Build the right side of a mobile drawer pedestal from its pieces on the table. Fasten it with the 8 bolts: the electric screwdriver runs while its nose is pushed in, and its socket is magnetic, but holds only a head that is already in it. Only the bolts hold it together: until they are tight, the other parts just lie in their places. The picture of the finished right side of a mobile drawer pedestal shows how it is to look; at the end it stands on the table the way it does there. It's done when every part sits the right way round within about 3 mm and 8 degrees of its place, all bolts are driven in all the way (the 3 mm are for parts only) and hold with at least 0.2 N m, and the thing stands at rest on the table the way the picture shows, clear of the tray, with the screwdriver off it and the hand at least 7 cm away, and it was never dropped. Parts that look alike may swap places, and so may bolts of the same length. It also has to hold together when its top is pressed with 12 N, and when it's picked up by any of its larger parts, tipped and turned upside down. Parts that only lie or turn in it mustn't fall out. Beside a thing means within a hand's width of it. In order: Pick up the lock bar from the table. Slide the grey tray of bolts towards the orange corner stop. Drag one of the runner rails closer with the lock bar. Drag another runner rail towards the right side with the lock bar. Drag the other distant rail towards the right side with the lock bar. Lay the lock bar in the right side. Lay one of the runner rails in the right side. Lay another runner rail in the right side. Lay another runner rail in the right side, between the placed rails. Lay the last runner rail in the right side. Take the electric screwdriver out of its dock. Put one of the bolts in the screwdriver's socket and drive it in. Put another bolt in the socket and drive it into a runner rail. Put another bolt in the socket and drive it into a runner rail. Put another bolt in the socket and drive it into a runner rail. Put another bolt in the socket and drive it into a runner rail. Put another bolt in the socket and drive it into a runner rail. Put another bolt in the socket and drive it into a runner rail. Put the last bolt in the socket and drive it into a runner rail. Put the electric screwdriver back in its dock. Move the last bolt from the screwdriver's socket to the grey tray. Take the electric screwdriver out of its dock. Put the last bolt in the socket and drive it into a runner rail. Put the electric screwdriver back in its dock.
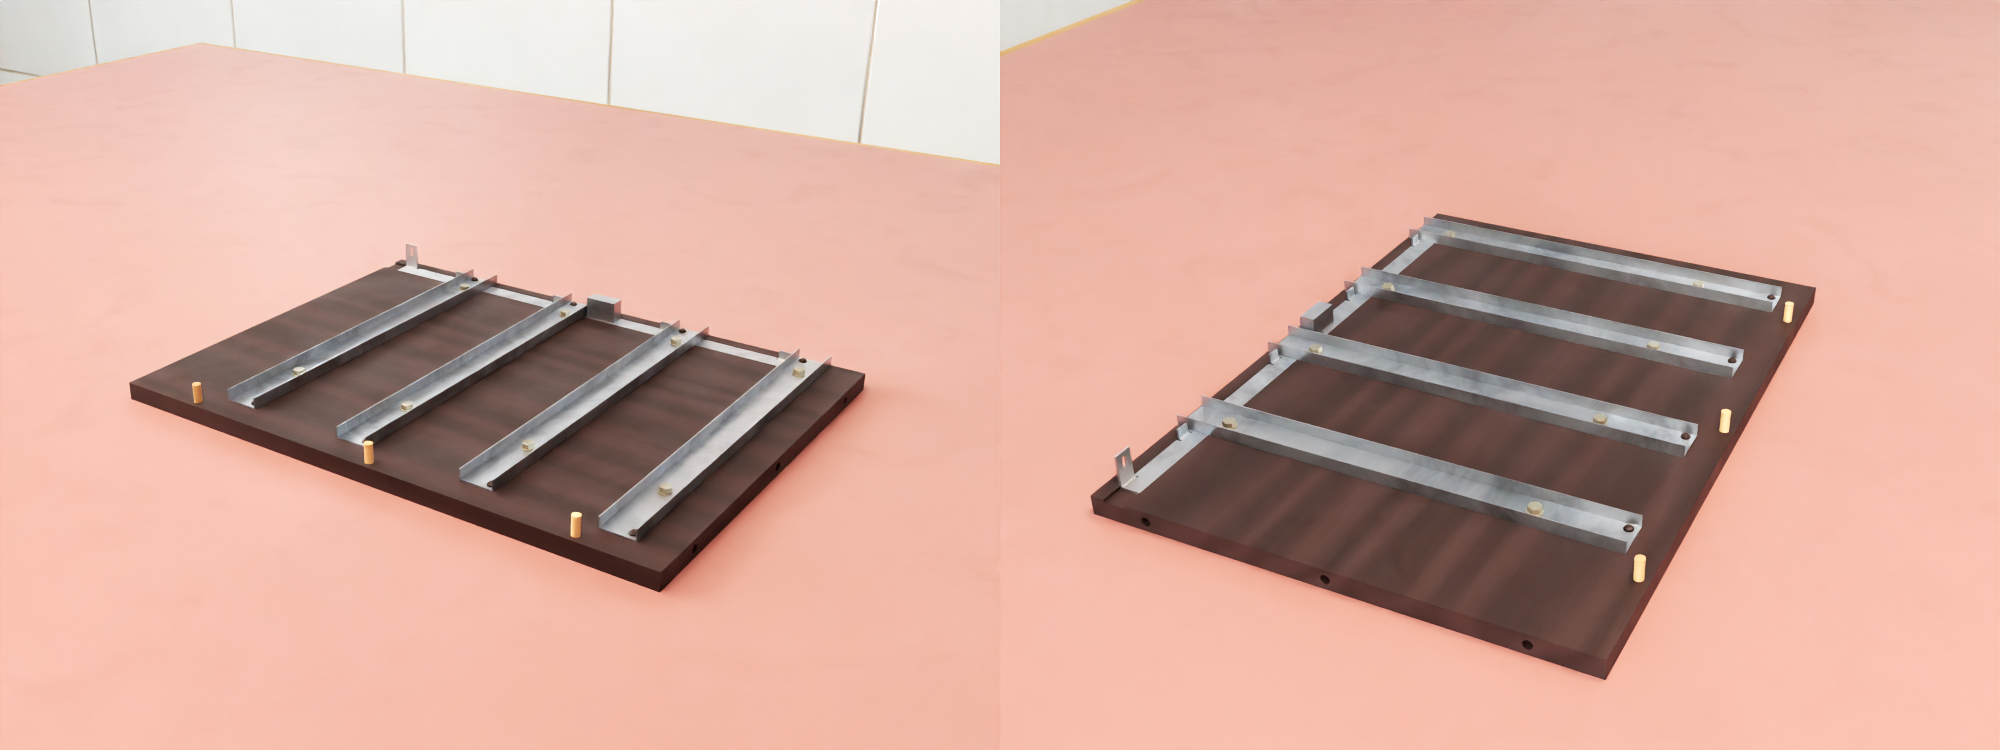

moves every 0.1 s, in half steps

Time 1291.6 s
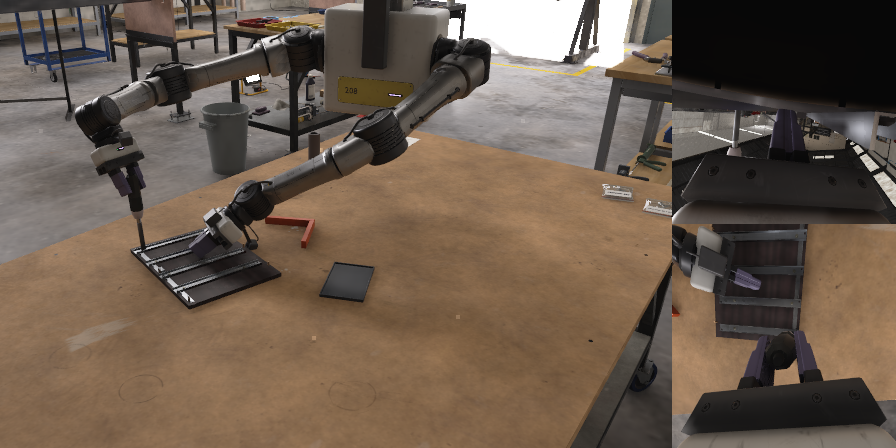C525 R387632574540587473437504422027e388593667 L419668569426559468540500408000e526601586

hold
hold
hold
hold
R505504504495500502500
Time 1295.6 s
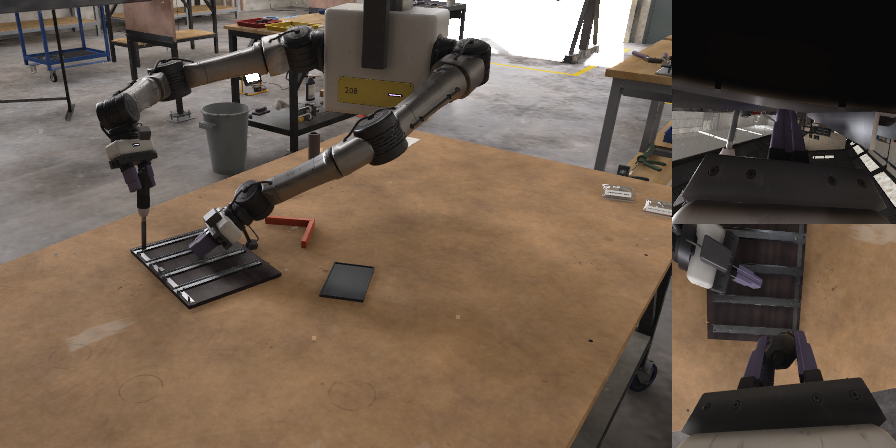C525 R391632580532586461437488423027e386592679 L419668569426559468540500408000e526601586

hold
hold
hold
hold
hold
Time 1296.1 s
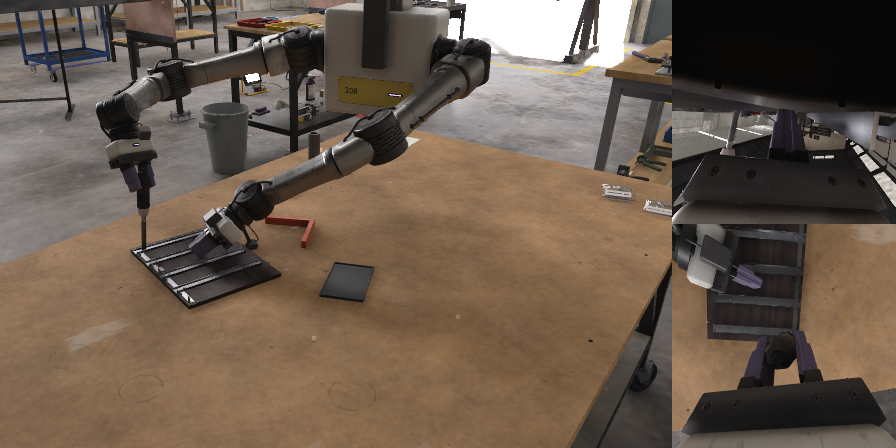C525 R391632580532586461438488423027e386592679 L419668569426559468540500408000e526601586

hold
hold
R505506503495500502500
R506506505494500504500
R508506506491500505500
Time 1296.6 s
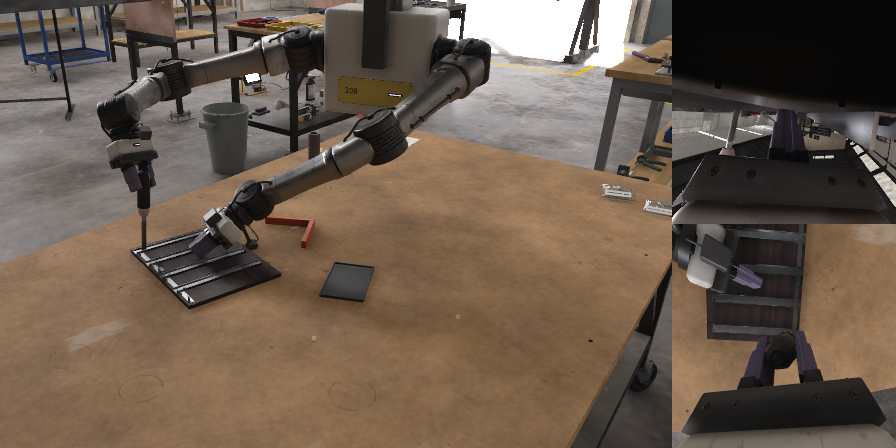C525 R391633580531586460438487423027e385592680 L419668569426559468540500408000e526601586

R510506507491500505500
R509504504493500505500
hold
hold
hold
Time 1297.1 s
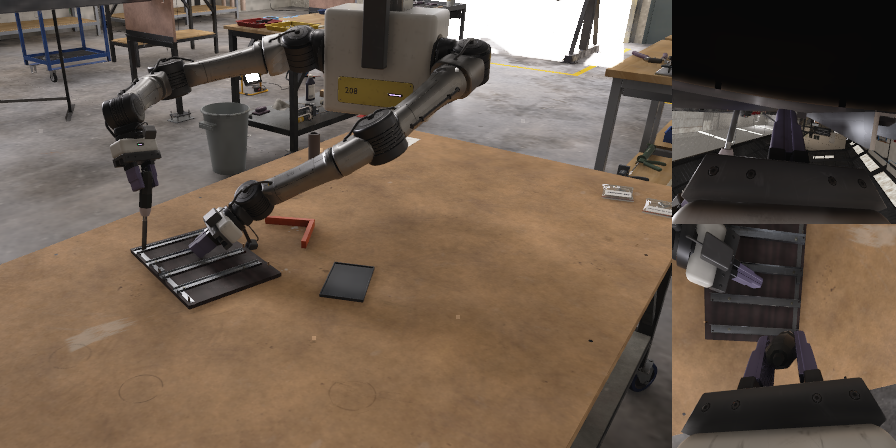C525 R392633581529586458438484423027e385592682 L419668569426559468540500408000e526601586

hold
hold
hold
hold
hold
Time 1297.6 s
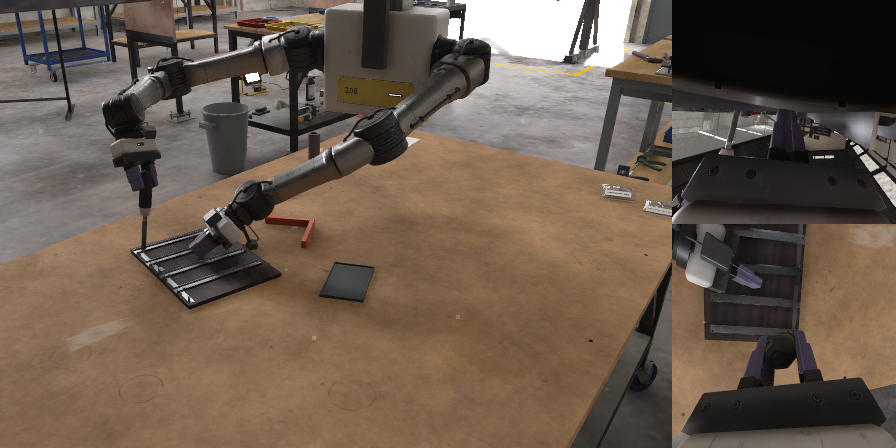C525 R392633581529586458438483423027e385592682 L419668569426559468540500408000e526601586

hold
hold
hold
hold
hold
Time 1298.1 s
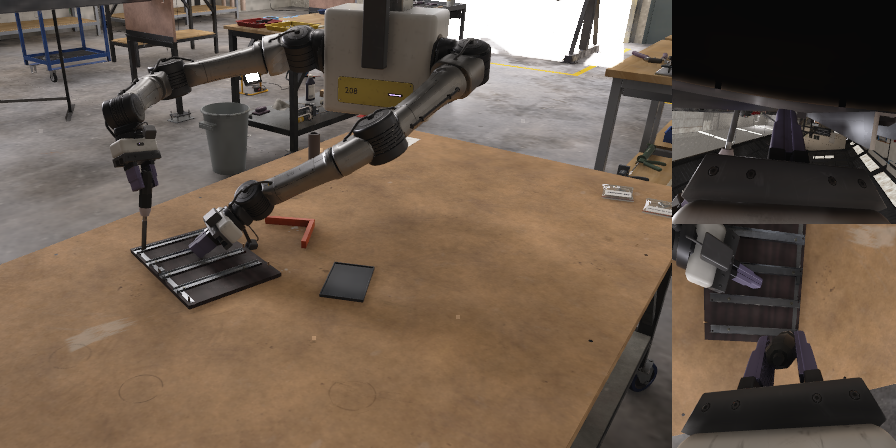C525 R392633581529586458438483423027e385592682 L419668569426559468540500408000e526601586

hold
hold
hold
hold
hold
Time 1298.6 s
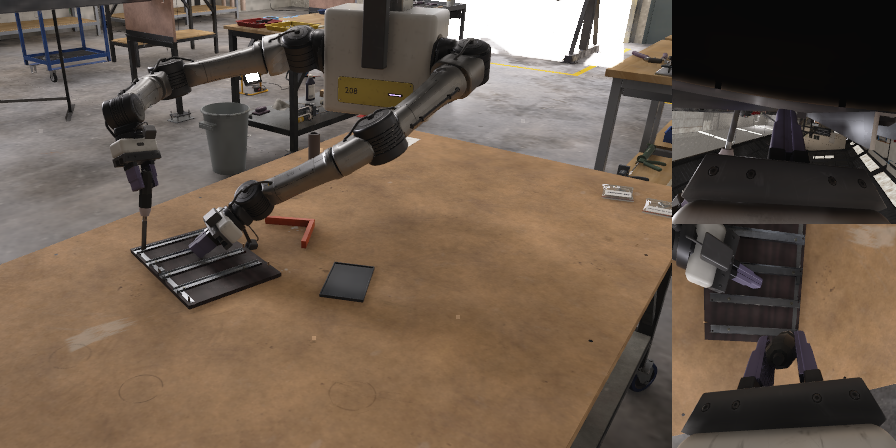C525 R392633581529586458438483423027e385592682 L419668569426559468540500408000e526601586

hold
hold
hold
hold
hold
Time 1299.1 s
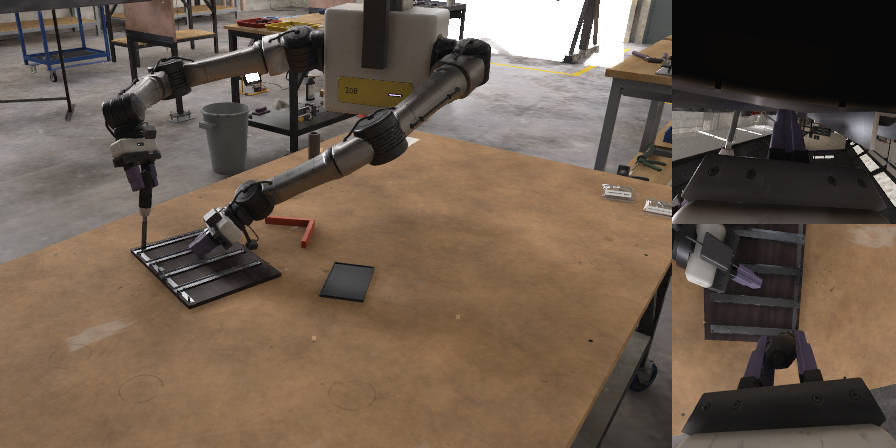C525 R392633581529586458438483423027e385592682 L419668569426559468540500408000e526601586

hold
hold
hold
hold
hold
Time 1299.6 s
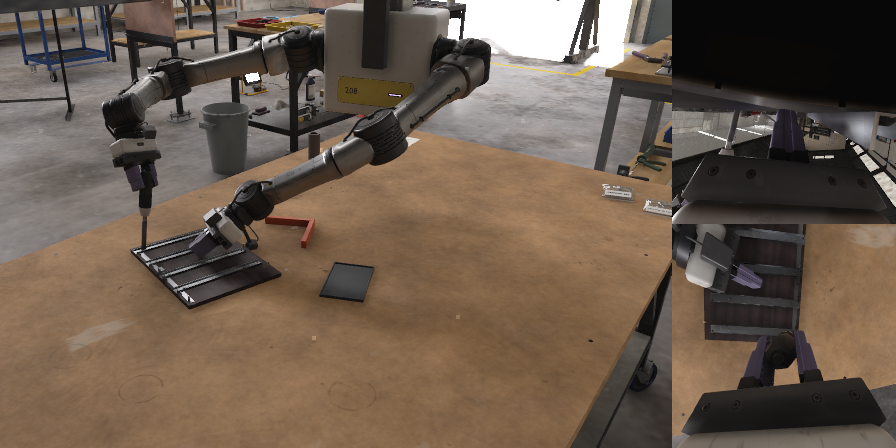C525 R392633581529586458438483423027e385592682 L419668569426559468540500408000e526601586

hold
hold
hold
hold
hold
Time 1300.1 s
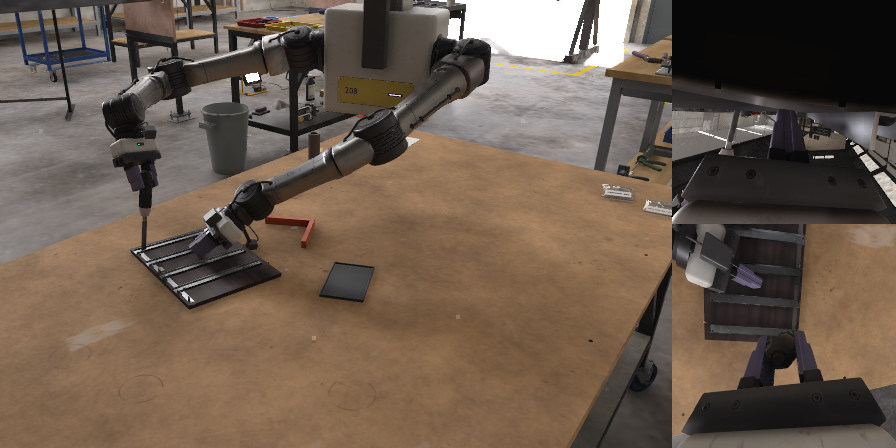C525 R392633581529586458438483423027e385592682 L419668569426559468540500408000e526601586

hold
hold
hold
hold
hold
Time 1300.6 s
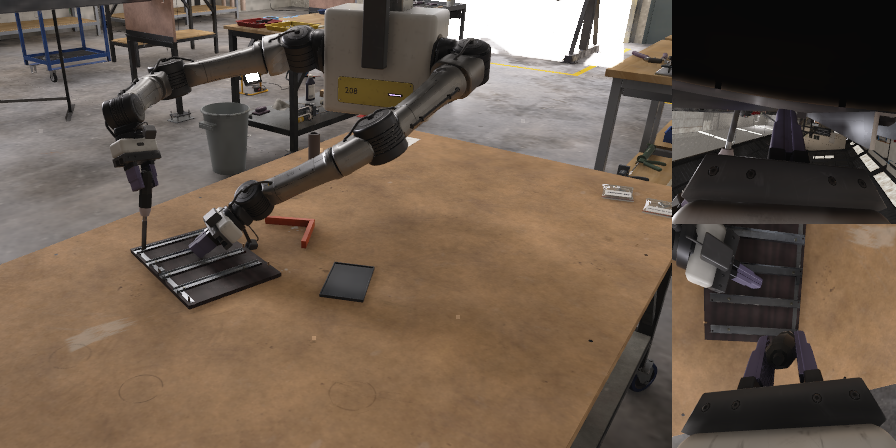C525 R392633581529586458438483423027e385592682 L419668569426559468540500408000e526601586

hold
hold
hold
hold
R501504498501500498500
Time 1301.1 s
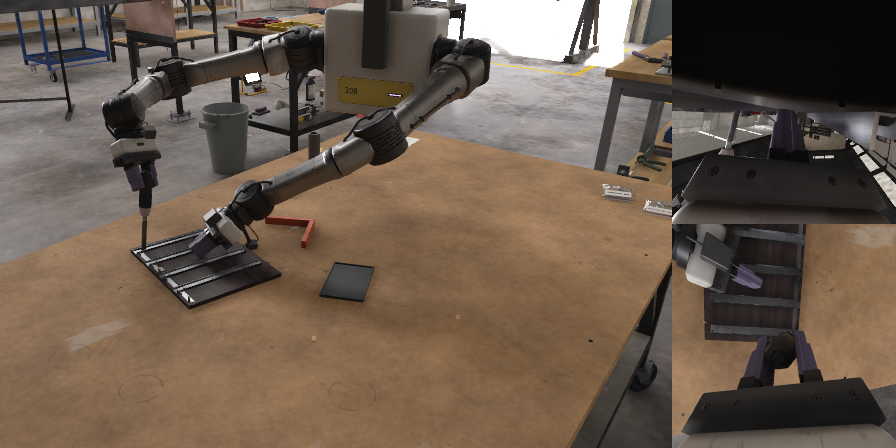C525 R392633581529586458438483423027e385592682 L419668569426559468540500408000e526601586

R499504493504500495500
R497504488509500495500
R496504485509500495500
R496506485512500494500
R495504487509500495500
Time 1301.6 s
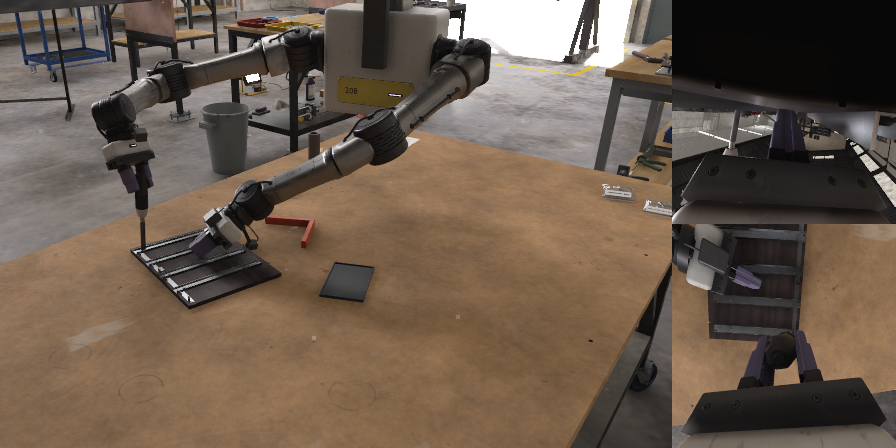C525 R390632577533588466437494422027e387593674 L419668569426559468540500408000e526601586

R499504488509500495500
R500504491506502496500
hold
hold
hold
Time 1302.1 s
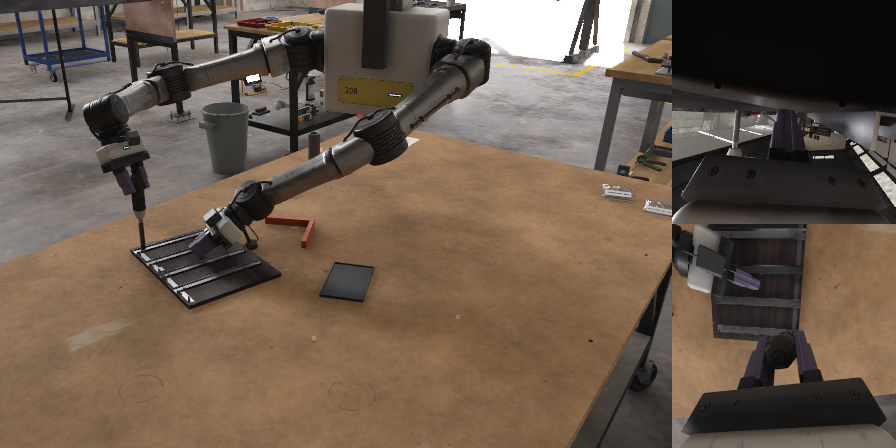C525 R389632575535589471437500423027e388593669 L419668569426559468540500408000e526601586

hold
hold
hold
hold
hold
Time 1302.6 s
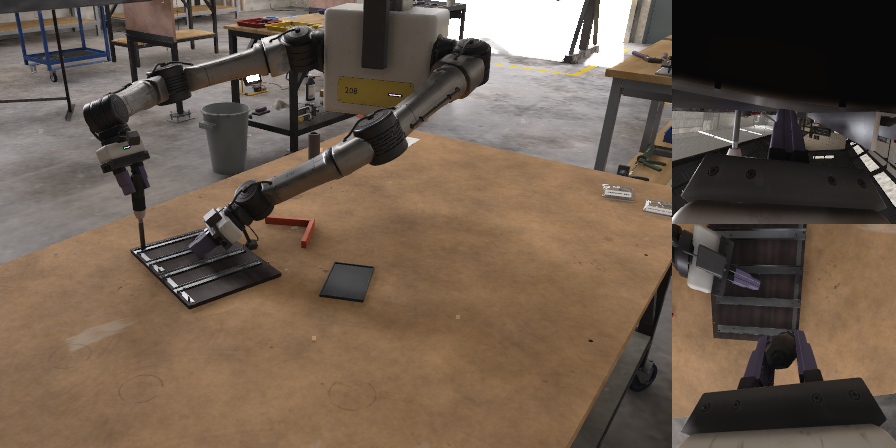C525 R389632575536589471437500423027e388593669 L419668569426559468540500408000e526601586

hold
hold
hold
hold
hold
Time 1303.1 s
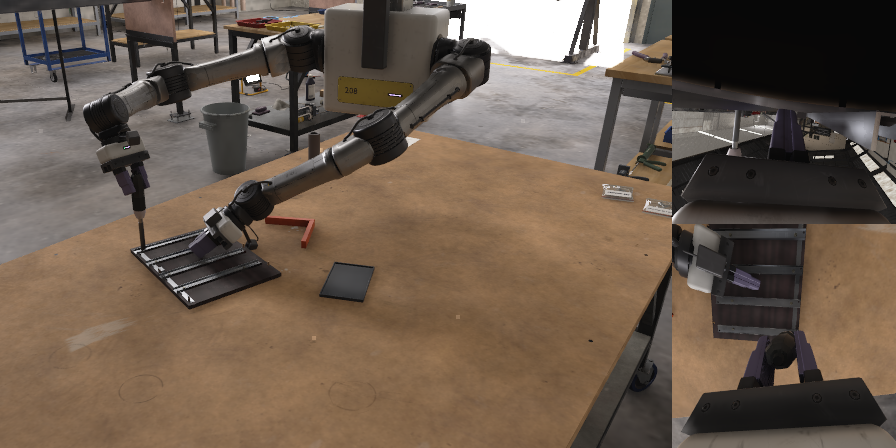C525 R389632575535589471437500423027e388593669 L419668569426559468540500408000e526601586

hold
R504506502
R504508502
R504510502
hold
